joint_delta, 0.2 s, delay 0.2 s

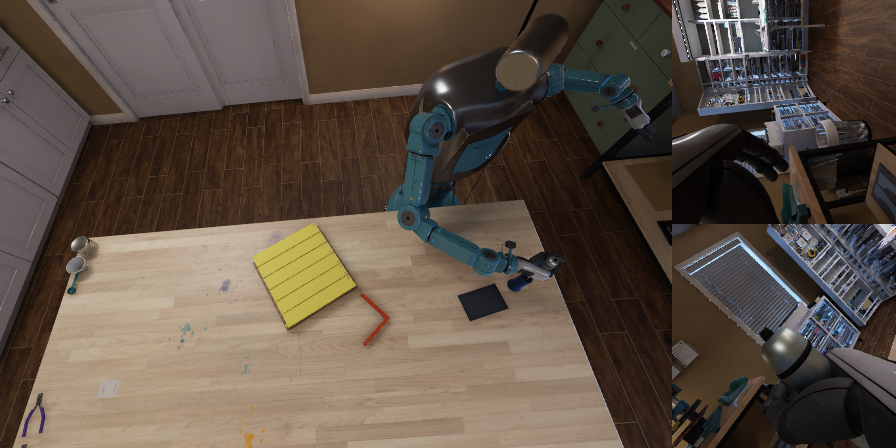R joints 46 26 -31 84 107 -39 27, 602 -52 204, -14 99 -2, 99 14 -7, 0, tips 35 64 102, 20 38 68, 5 37 67. L joints -38 36 66 128 58 -45 -51, 342 611 184, 40 68 -61, -91 39 -15, 80, tips 15 1 125, 21 -94 126, 4 -94 125. Torso joints 235. Base. Camera 660 -781 1157, -43 14 -89, 41 91 -6

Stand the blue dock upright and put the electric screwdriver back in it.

R484481511468512488448500t499501499i500508490m500509490 L500500500500500500500500t500500500i500500500m500500500 B500500500
